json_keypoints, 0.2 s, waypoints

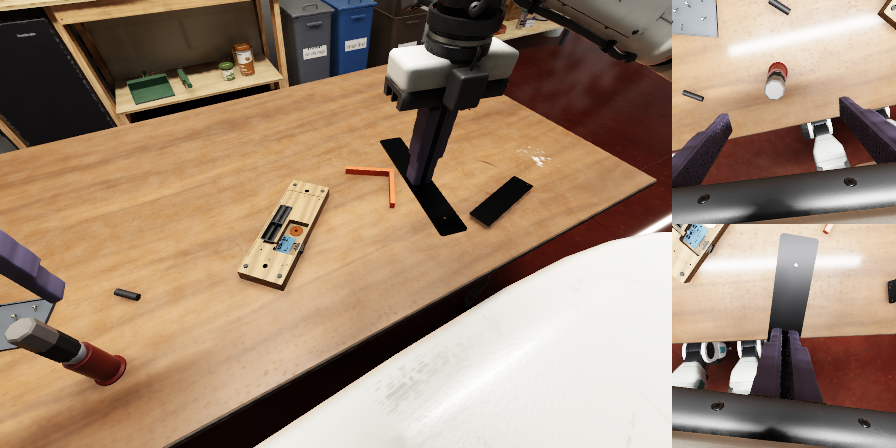R 366 -313 264, 0 0 -100, -24 -97 0, 7. L 427 218 264, 0 0 -100, -12 -99 0, 128. Base. Head -30 50. Camera 137 -39 550, 56 -32 -77, -50 -87 0
{"right": {"points": [365.4, -313.2, 384.3, 369.0, -300.0, 264.3, 362.6, -326.0, 264.3]}, "left": {"points": [426.9, 217.8, 383.8, 417.8, 144.1, 264.0, 435.8, 291.0, 263.6]}, "base": [0.0, 0.0, 0.000], "head": [-0.524, 0.874]}

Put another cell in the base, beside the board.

{"right": {"points": [370.8, -307.2, 384.2, 373.3, -297.2, 264.2, 368.9, -316.7, 264.2]}, "left": {"points": [423.5, 225.9, 383.7, 415.6, 151.9, 263.9, 431.2, 299.1, 263.5]}, "base": [0.0, 0.0, -0.081]}
